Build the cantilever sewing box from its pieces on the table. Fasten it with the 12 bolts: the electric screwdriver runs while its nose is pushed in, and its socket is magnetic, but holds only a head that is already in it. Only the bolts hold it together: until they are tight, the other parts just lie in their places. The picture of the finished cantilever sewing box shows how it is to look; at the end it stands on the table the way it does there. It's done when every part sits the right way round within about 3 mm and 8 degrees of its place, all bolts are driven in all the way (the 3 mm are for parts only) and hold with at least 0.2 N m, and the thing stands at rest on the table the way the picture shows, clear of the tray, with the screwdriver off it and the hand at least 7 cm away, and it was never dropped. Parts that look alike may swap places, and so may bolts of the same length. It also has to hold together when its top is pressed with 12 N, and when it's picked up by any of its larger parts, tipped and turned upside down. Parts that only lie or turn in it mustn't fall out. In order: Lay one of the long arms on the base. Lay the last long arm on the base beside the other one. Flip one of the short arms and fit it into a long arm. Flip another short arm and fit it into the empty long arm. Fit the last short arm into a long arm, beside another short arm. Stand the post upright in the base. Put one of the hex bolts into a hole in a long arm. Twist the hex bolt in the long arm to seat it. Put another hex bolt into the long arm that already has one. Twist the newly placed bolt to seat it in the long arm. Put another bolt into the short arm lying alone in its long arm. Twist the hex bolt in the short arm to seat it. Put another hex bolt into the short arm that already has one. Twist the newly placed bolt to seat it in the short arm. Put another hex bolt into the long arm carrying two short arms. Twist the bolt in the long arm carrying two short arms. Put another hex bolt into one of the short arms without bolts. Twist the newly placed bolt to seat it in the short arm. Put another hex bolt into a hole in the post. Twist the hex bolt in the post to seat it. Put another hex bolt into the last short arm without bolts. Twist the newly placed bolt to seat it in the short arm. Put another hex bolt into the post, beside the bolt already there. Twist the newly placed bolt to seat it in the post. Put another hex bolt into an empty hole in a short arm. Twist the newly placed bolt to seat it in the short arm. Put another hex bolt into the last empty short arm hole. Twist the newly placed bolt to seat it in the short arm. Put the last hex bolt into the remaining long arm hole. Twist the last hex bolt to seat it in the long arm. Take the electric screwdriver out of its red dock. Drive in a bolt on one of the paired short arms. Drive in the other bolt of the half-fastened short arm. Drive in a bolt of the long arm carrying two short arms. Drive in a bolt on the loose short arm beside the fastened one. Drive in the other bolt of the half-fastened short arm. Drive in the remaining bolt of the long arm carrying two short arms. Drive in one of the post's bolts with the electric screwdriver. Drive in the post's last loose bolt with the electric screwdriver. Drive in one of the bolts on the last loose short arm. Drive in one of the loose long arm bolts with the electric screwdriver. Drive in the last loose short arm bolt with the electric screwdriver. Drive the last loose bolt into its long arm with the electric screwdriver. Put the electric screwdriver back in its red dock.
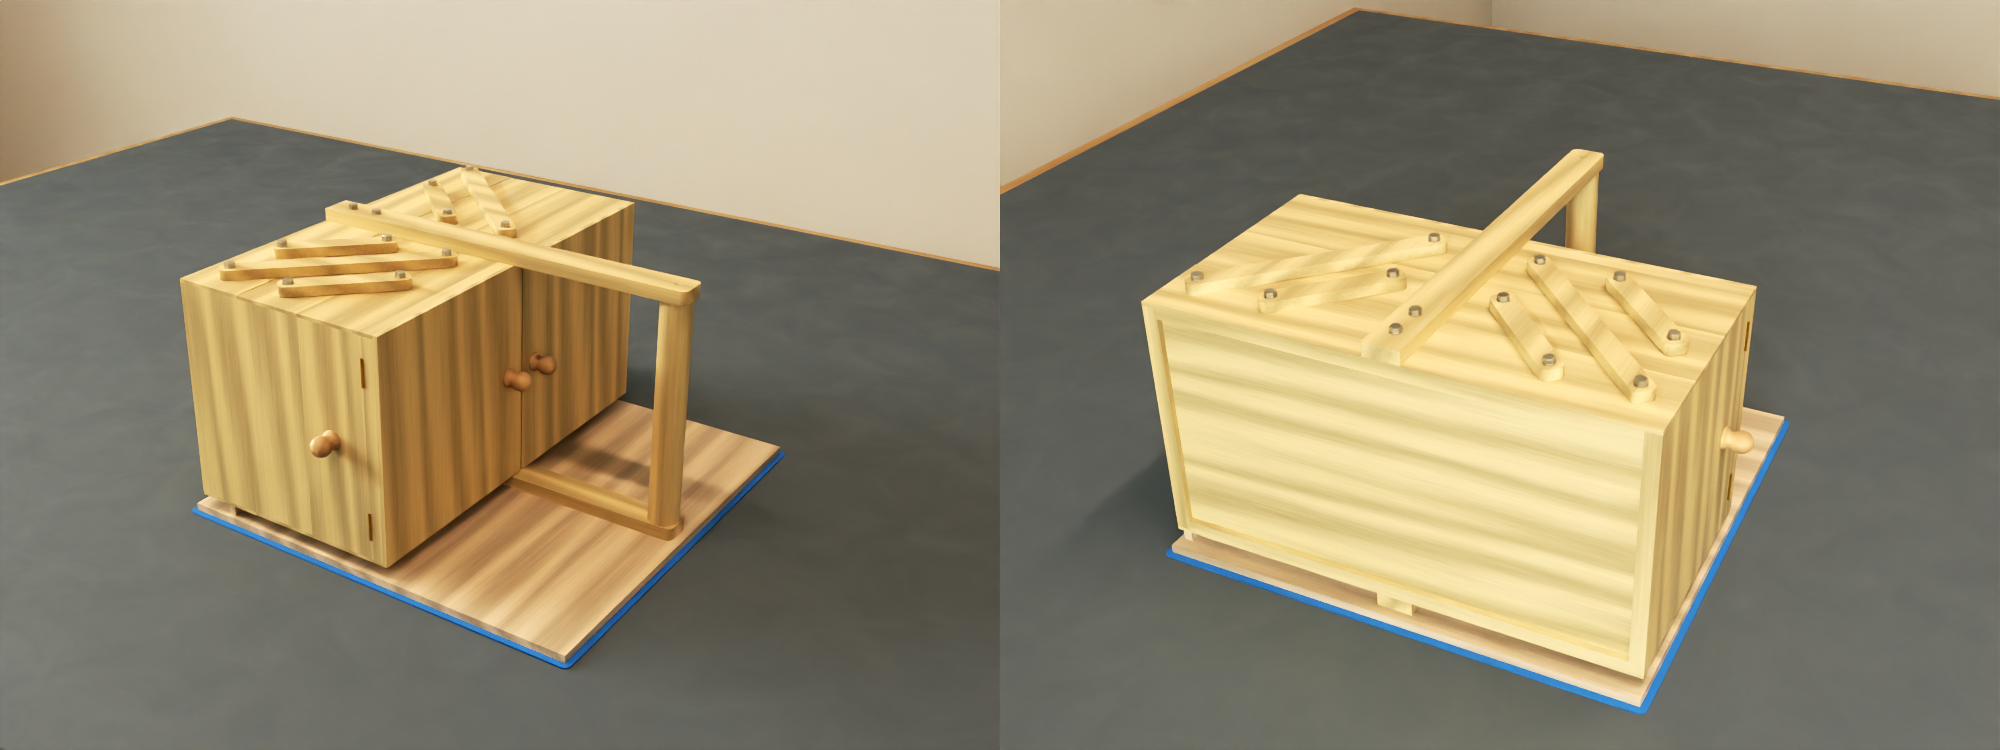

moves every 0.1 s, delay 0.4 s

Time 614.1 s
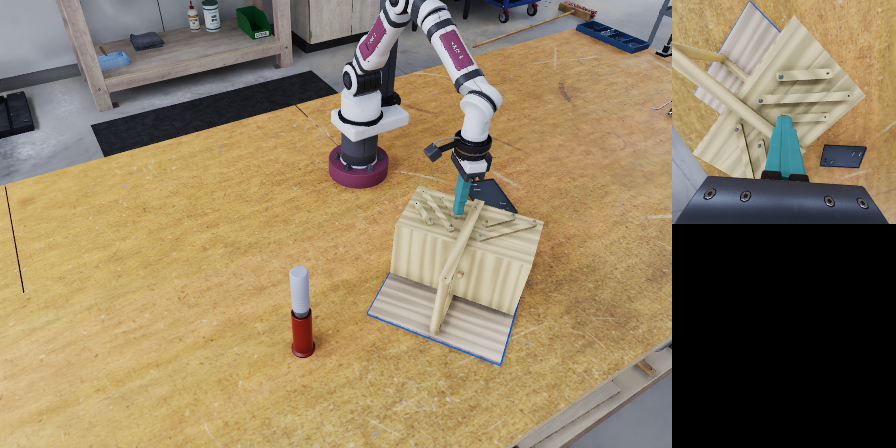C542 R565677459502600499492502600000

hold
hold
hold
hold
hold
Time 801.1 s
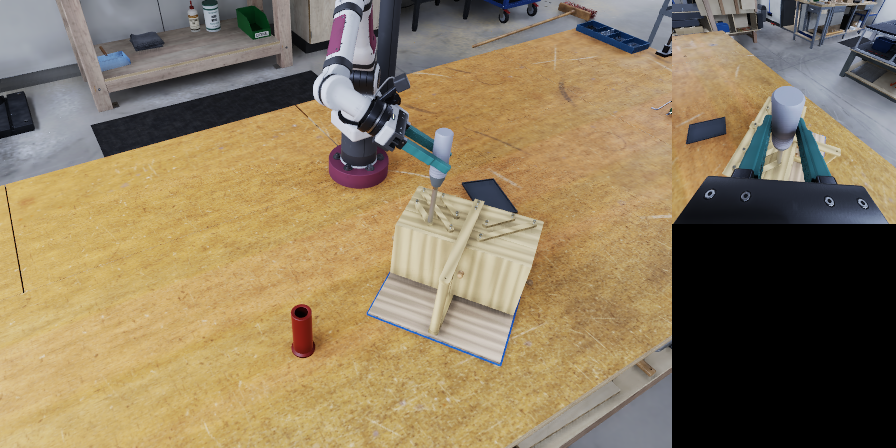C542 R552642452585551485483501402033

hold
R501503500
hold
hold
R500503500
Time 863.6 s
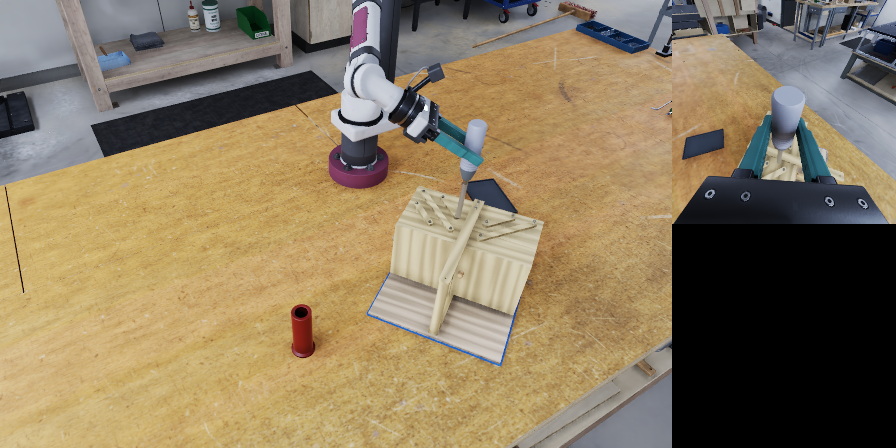C542 R567636451585551486483501402033

R512499510500499499500
hold
hold
hold
hold
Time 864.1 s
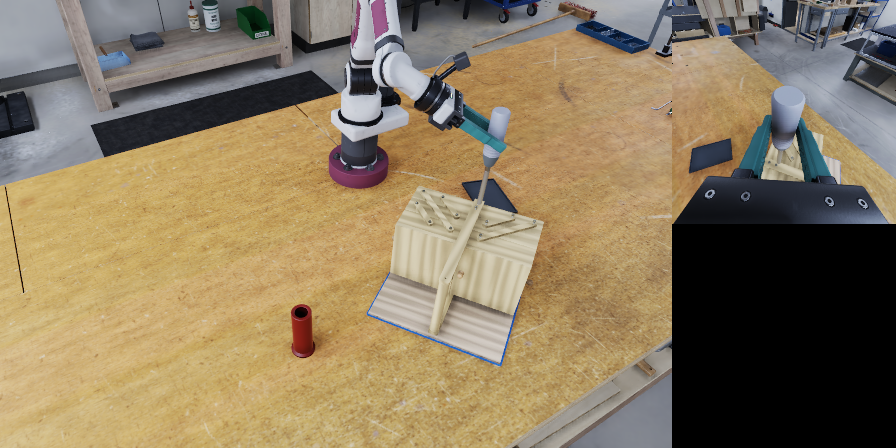C542 R579636461585551486483501401033

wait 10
R499500500
R496502501
R494504502
R495504501
R498504500
R500503500
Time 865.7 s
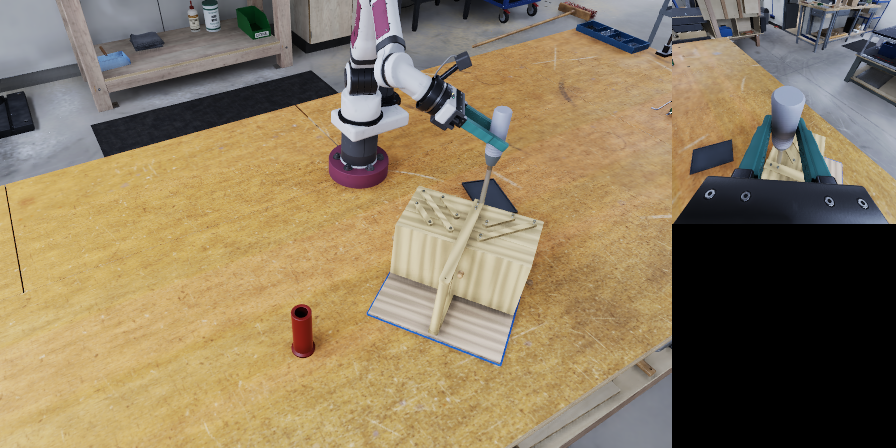C542 R579636461586550486484501401033

R500502500
R500502500
R500502500
hold
R500500500
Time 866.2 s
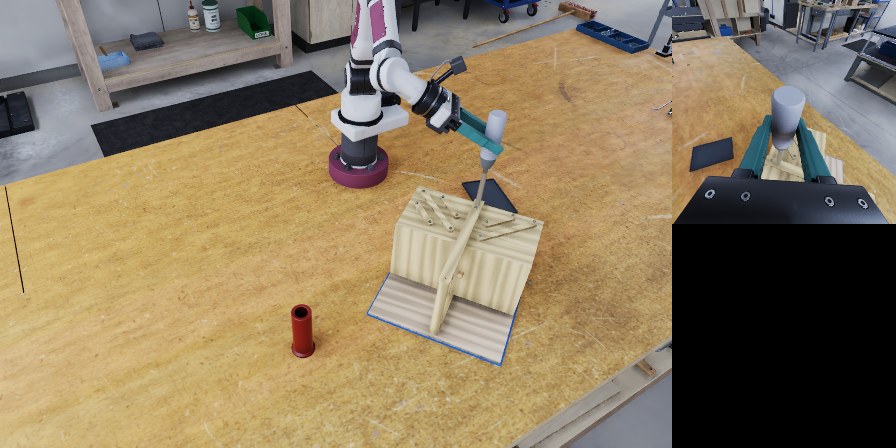C542 R578638462586550486484501401033

R500501500
R499501500
R499502500
R500503500
hold
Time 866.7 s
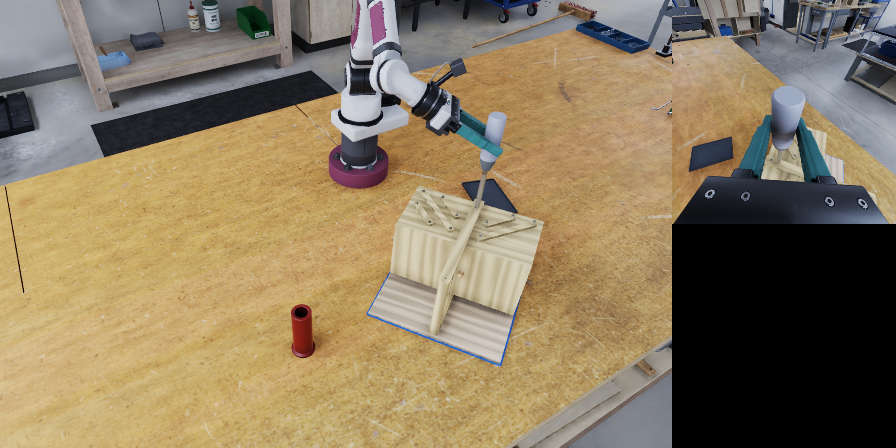C542 R578639462586550486483501401033

R500503500
hold
R500503500
hold
R501503501
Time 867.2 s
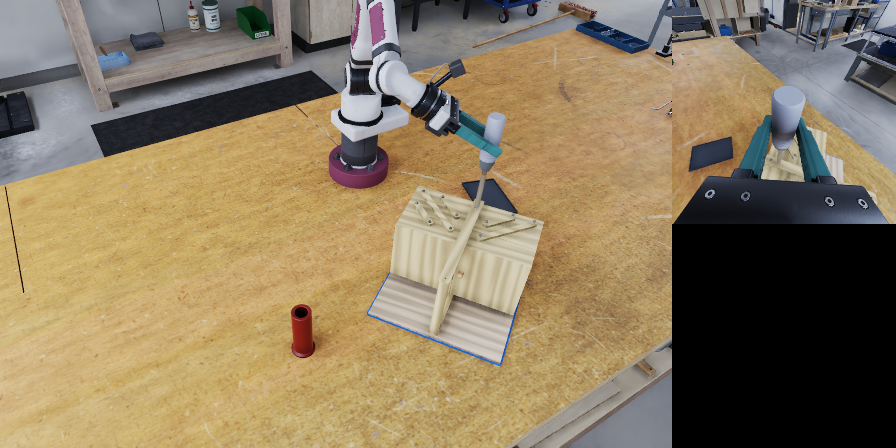C542 R577640462586550486483501401033

hold
R501503500
hold
hold
R501503500
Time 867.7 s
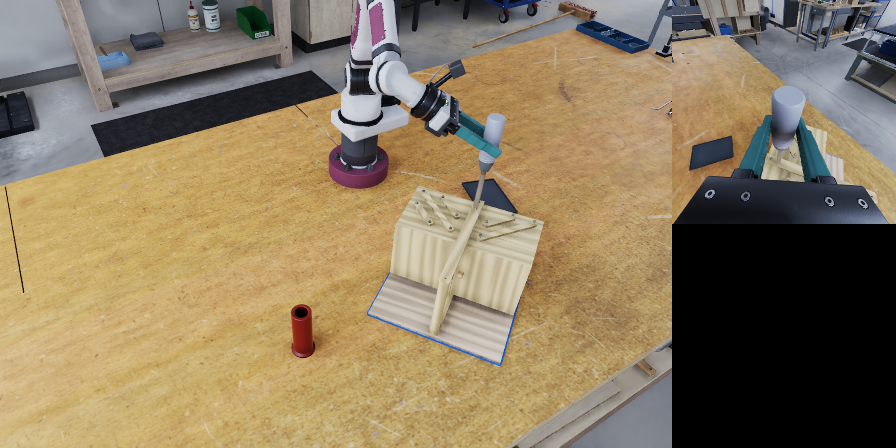C542 R577640462586550486484501401033

hold
R500504500
hold
hold
hold
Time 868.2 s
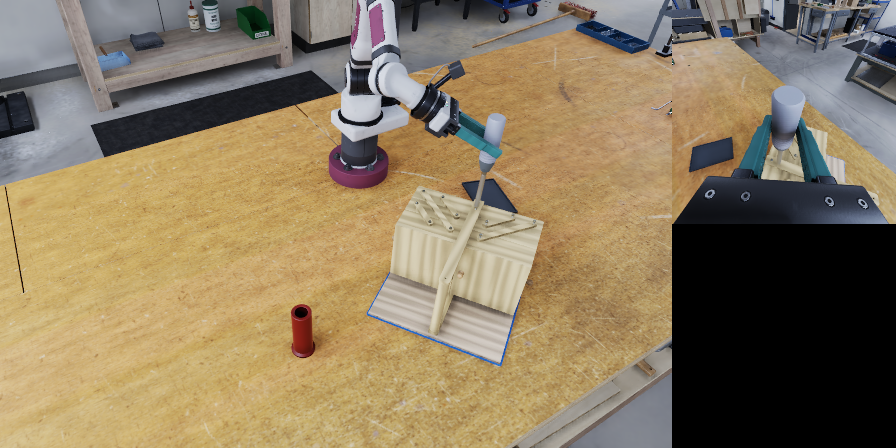C542 R578640461586549486484501401033

hold
hold
hold
hold
R500504500
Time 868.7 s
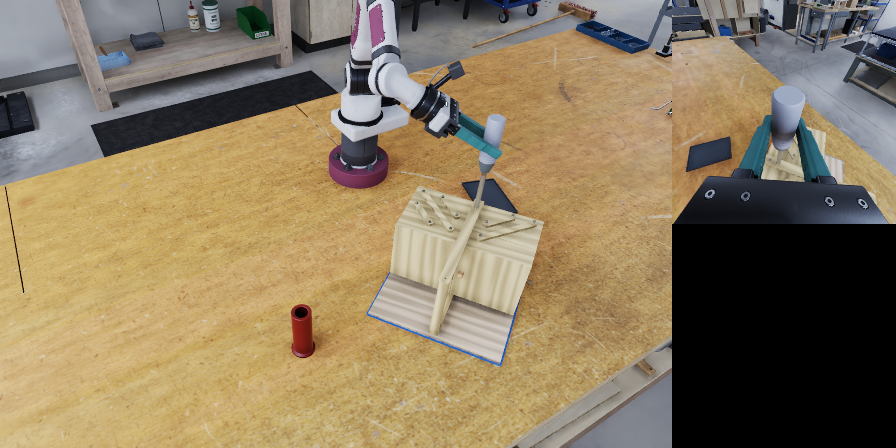C542 R577640461586549486483500401033

hold
hold
hold
hold
hold
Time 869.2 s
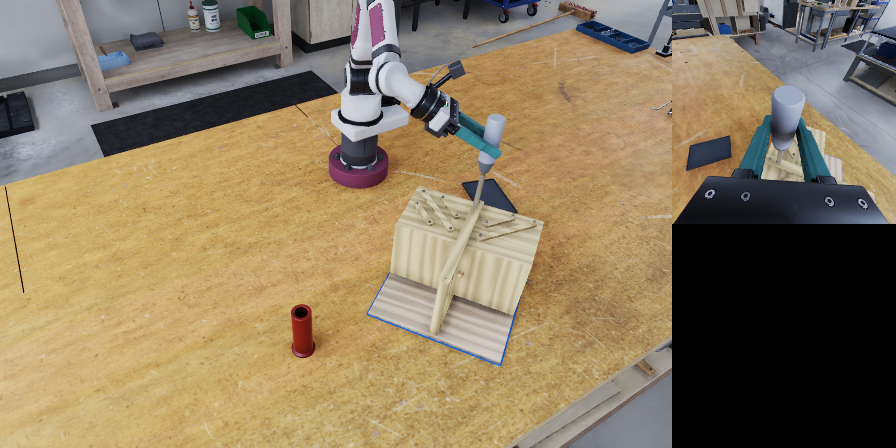C542 R577640461585550486483501401033

hold
hold
hold
R500501499
R499499500
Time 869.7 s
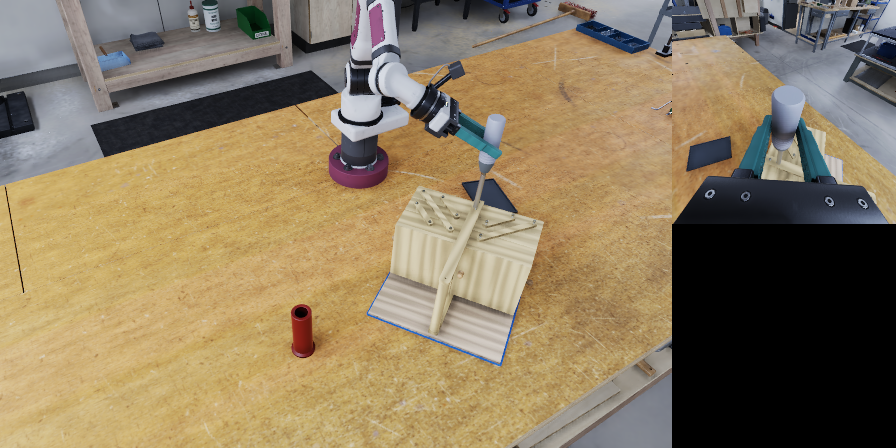C542 R577640461586550486483500401033

R499497500
R499496499
hold
R500498500
hold
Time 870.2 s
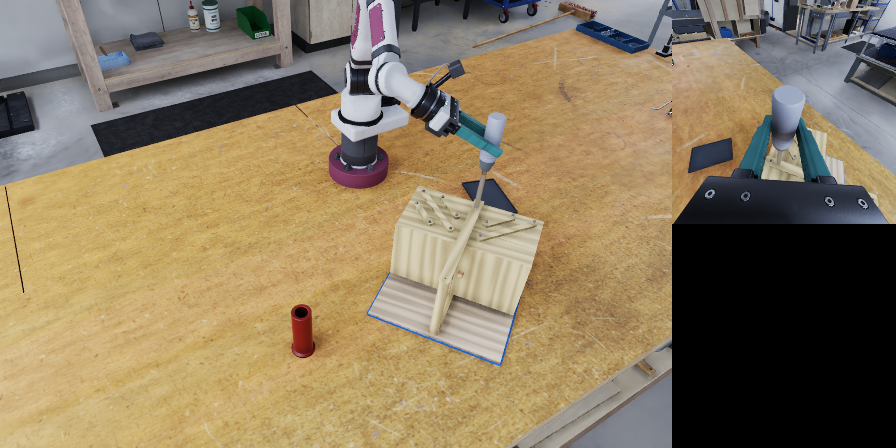C542 R578639462586549486484501401033

hold
R500499500
R502496500
R504491500
R505491500
R505495500499501500500
R503498500499501501500
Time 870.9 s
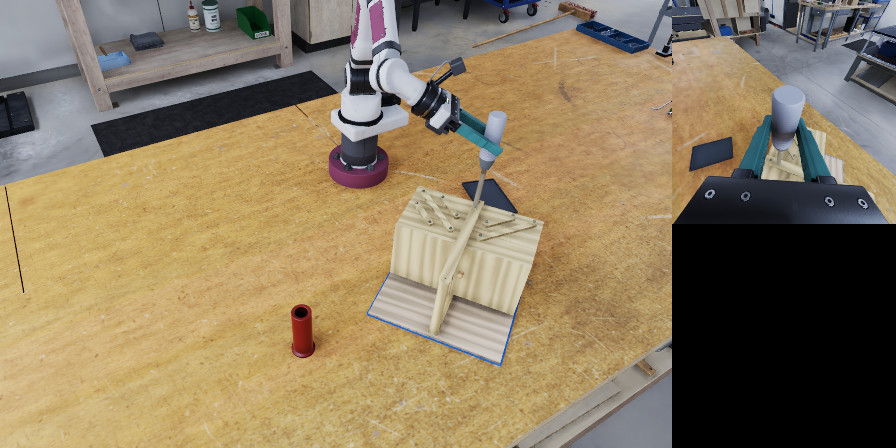C542 R578638461586550486484501401033

hold
R500499500
hold
hold
hold
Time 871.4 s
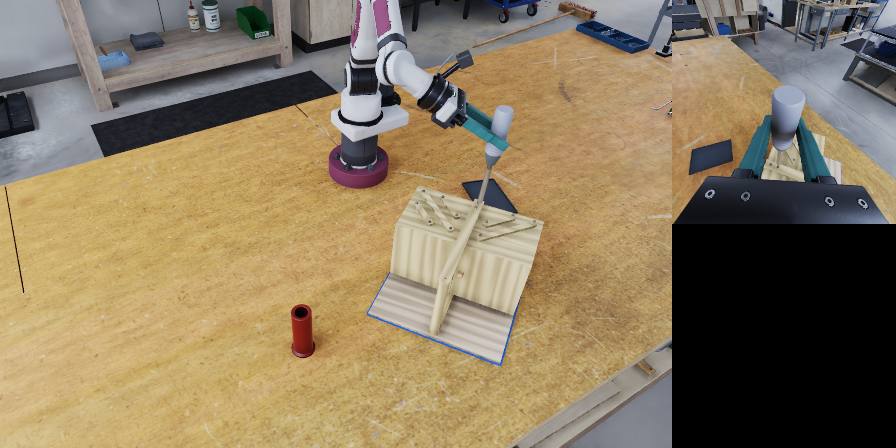C542 R580636461585551485483500402033

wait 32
R500499500500500499500
R500499500500500498500
hold
hold
hold
hold
hold
hold
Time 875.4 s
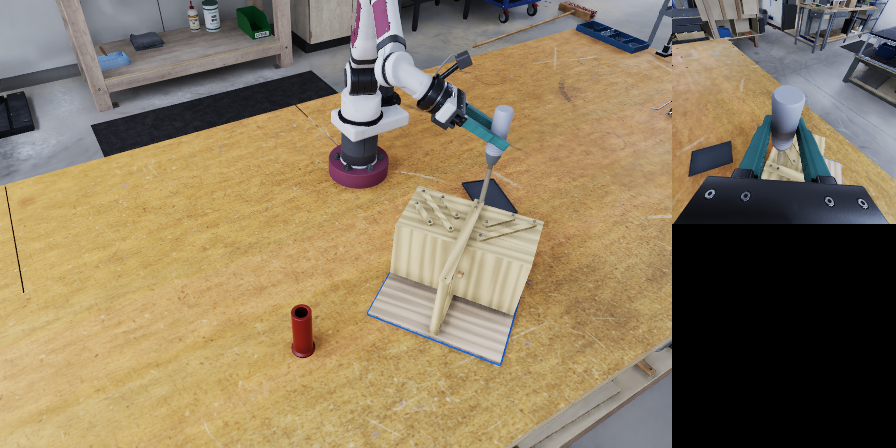C542 R580636461586550485483501402033

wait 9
R499500500
R496502500500500499500
R493504500501500499500
R494504500
R498504500
R500504500
hold
R500501500
R500501500
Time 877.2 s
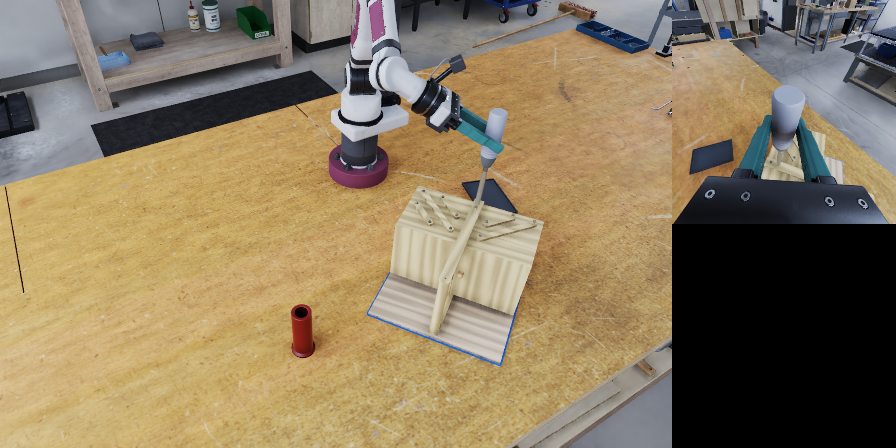C542 R578637461586549486483502402033

R499502500
R499502500
R500501500
R501501500
hold
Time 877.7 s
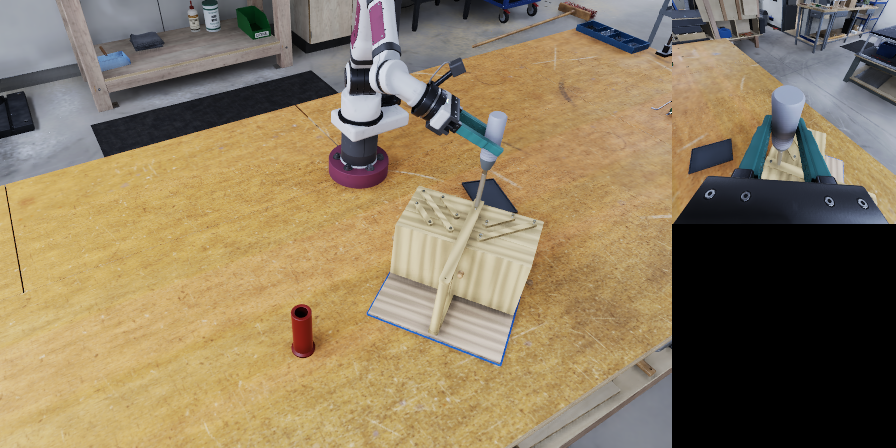C542 R578639461586549486483502402033

R500502501
R500503501
R500503500
R500503500
hold
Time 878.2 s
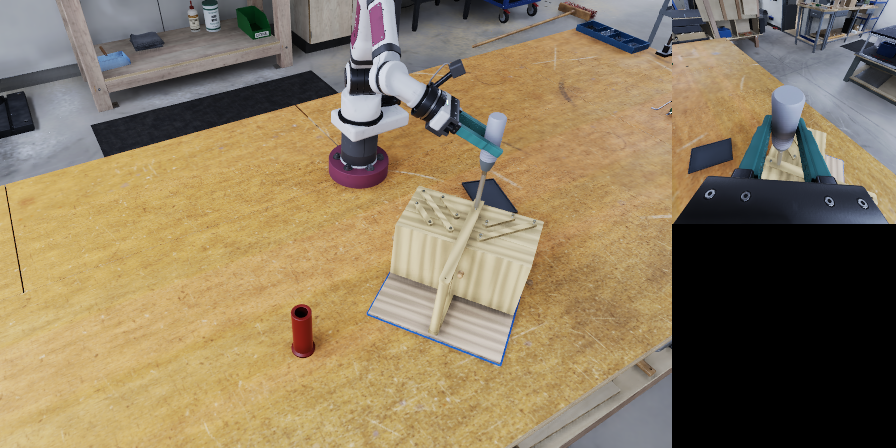C542 R578639461586549486483502402033

R500502500
R500502500
hold
hold
hold
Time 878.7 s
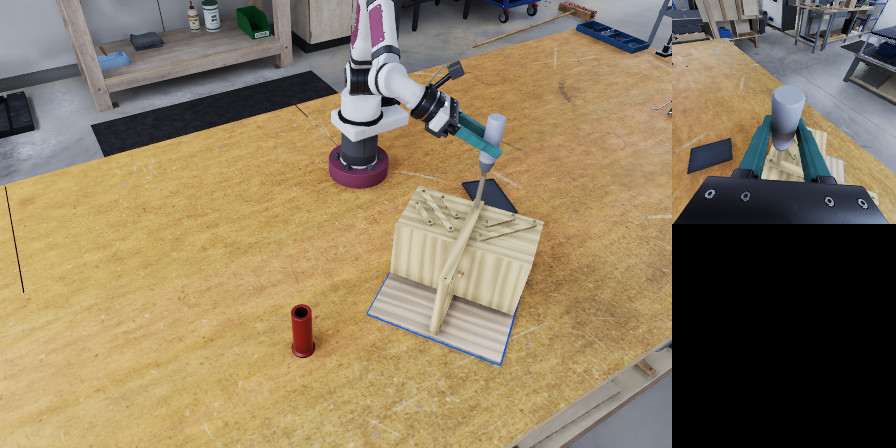C542 R578640461586549486483502402033

R501502500
R500503500
hold
hold
hold
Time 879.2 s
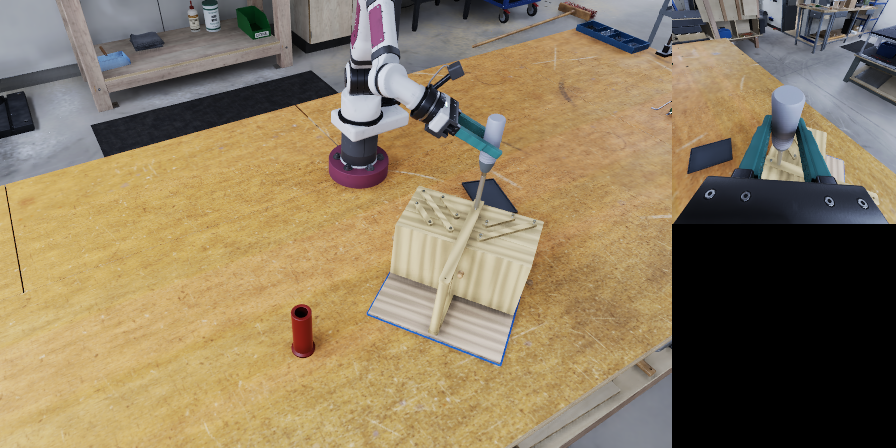C542 R578640461586549486483502402033

hold
hold
hold
hold
hold
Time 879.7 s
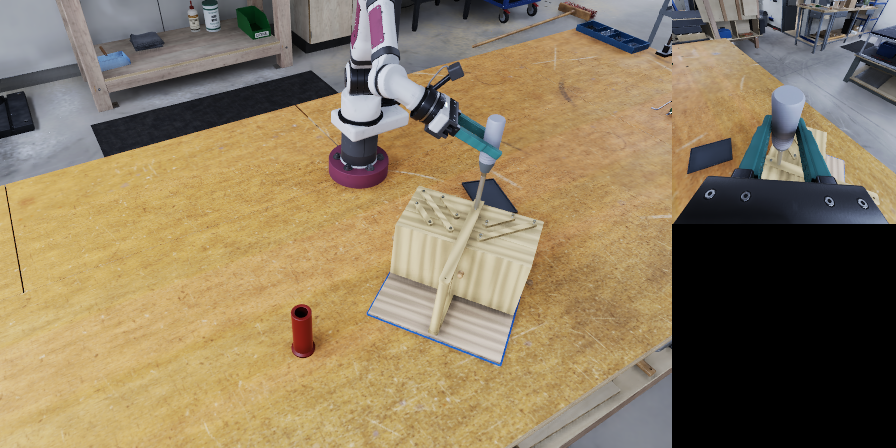C542 R578640461586549486483502402033

R501503500
hold
R500503500
hold
hold
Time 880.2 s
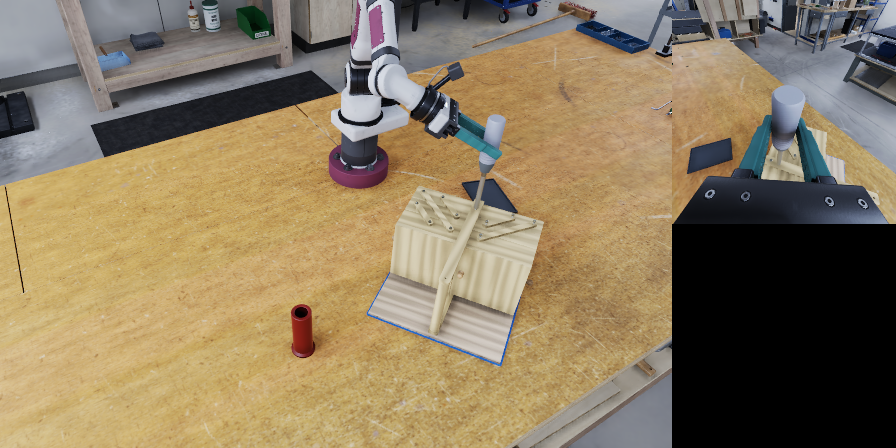C542 R578640461586549486483502402033

R500503500
hold
hold
hold
hold
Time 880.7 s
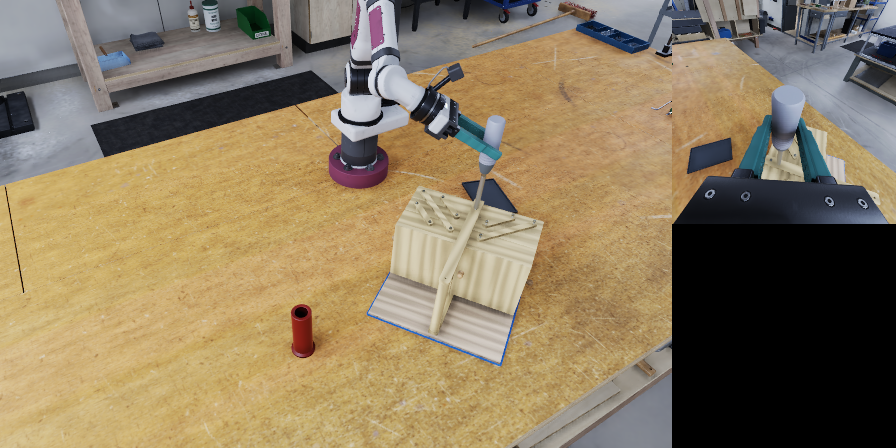C542 R578641461586549486483502402033

R500503501
hold
hold
R500503500
hold
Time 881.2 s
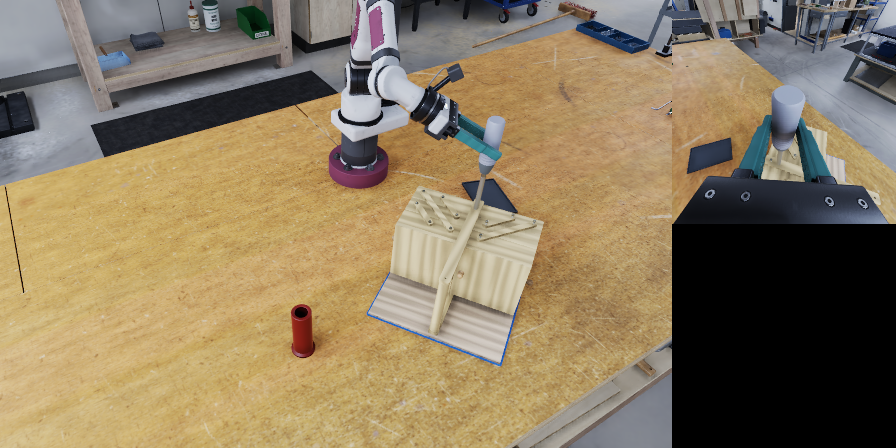C542 R578641461586549486483502402033

R501503500
hold
hold
R500503500
hold
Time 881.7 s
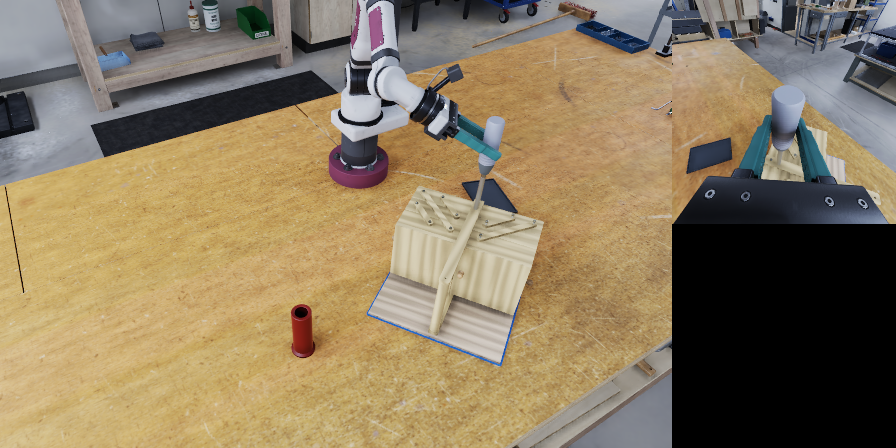C542 R578641461586548486483502402033

R500503500
hold
R500503500
hold
R500503500
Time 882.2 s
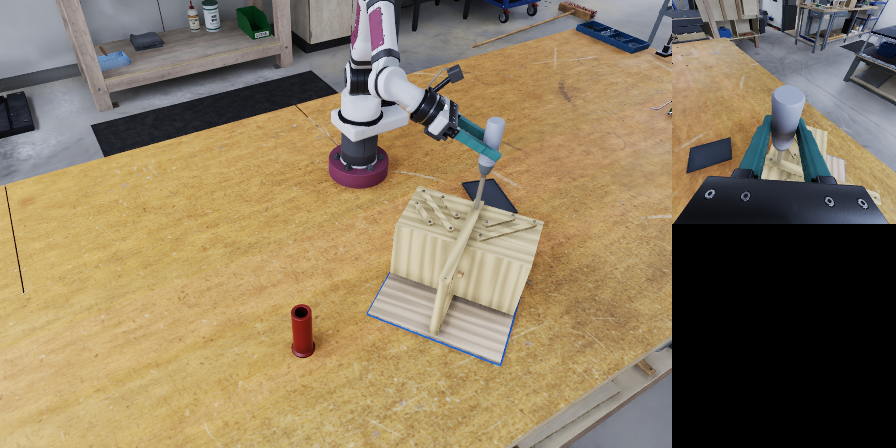C542 R578642461586549486483502402033

hold
R500503500
hold
hold
hold
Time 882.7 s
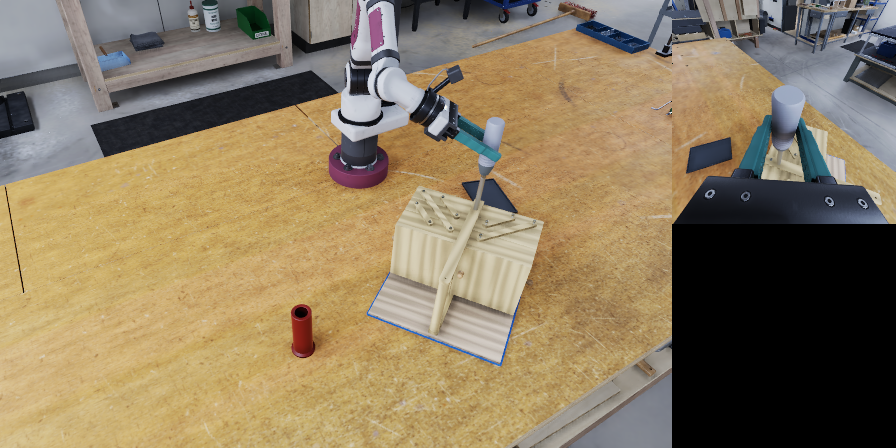C542 R578642461586549486483502402033

R500503500
hold
hold
R500504500
hold
